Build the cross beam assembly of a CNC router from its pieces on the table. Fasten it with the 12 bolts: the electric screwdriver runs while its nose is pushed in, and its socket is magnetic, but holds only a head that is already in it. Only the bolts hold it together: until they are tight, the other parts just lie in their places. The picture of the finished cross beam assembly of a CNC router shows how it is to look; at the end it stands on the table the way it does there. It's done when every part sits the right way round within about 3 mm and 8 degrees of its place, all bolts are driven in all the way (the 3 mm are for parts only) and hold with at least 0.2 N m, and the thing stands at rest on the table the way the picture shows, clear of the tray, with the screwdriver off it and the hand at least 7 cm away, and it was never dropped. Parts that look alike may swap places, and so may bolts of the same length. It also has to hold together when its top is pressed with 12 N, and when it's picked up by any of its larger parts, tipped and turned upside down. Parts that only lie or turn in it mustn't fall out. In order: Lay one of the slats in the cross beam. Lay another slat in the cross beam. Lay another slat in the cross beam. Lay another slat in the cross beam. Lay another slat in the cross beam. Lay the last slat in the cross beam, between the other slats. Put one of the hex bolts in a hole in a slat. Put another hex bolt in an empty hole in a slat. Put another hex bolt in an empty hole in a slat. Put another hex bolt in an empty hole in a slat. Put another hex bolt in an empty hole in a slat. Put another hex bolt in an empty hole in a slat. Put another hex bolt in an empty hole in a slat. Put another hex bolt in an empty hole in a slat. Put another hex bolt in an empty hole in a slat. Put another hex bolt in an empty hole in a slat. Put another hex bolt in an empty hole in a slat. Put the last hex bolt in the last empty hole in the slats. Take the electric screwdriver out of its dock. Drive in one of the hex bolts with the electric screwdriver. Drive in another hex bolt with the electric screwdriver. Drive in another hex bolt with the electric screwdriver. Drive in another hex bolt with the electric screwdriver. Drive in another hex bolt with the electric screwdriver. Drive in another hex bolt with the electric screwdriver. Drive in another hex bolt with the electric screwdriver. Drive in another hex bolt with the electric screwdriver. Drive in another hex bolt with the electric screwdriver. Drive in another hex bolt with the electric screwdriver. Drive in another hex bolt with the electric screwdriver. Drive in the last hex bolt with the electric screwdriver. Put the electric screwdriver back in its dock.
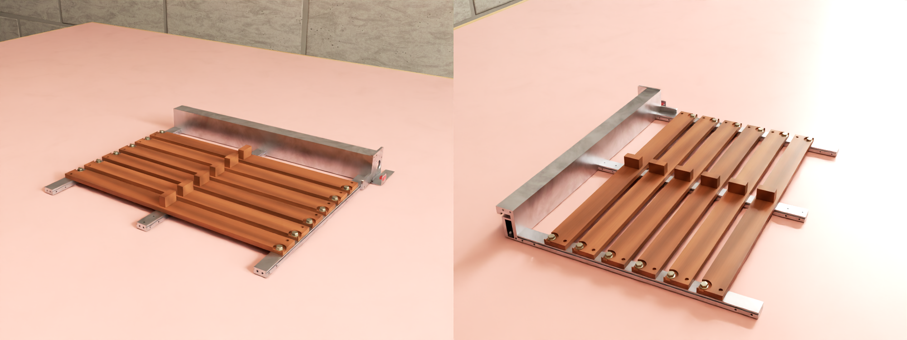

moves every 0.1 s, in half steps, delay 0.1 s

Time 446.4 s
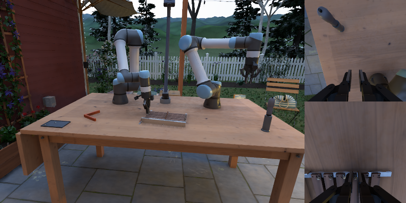C516 R494608557509600500525498597011 L666546538501600501403500525018

R481478495500500502500
R466470490499498506504
R446468484498496509500
R429472479498494513500
R414480475497492517500
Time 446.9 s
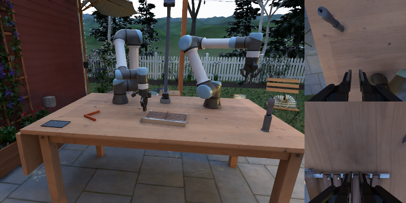C516 R487602555506600499523500597015 L666546538501600501403500525018

R405492473496492521500
R399498470496490523500
R396500469496490523500
R399500470496490523503
R399500472497490525500
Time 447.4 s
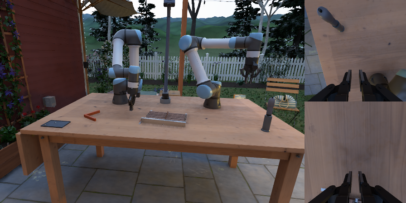C516 R458600546487599495514507599015 L666546538500600501403500525018

R397498470497490525496
R394500469497490525497
R394502469497490525500
R397502470499492525500
R397502470499492525500
